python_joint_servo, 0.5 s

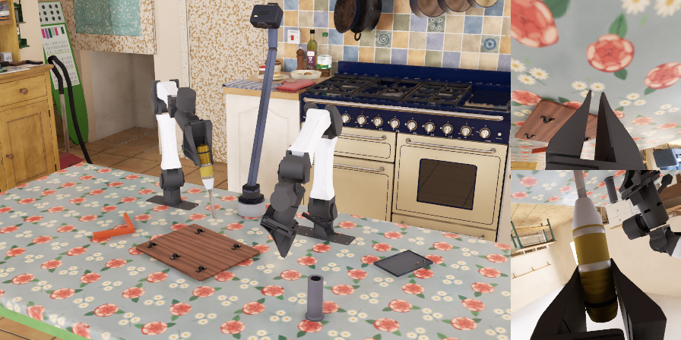R joints 48 -11 105 17 83 3, 330 36 1043, 53 77 -34, -80 59 8, 36. L joints -4 -2 121 54 71 -81, 340 303 819, 15 -32 -93, 98 21 8, 13. Camera 1764 1012 1600, -83 -47 -32, -49 87 -1
right.servo_j([0.845, -0.195, 1.828, 0.290, 1.457, 0.045])
right.gripper.move(0.036)
left.servo_j([-0.066, -0.043, 2.104, 0.947, 1.232, -1.421])
left.gripper.move(0.013)

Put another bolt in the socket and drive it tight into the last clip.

right.gripper.move(0.026)
left.servo_j([-0.436, -0.052, 2.109, 0.981, 1.322, -1.534])
